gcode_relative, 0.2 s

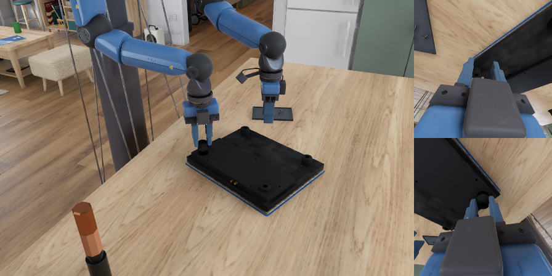R 385 -148 85, 0 0 -100, -71 -71 0, 28. L 490 59 102, 0 0 -100, 50 -87 0, 42. Base. Camera 923 -855 638, -51 69 -52, 82 58 -4

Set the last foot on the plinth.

T1 G91 G1 X0.2 Y0.4 Z-5.8 A0.0 B0.0 C0.0 S0.0
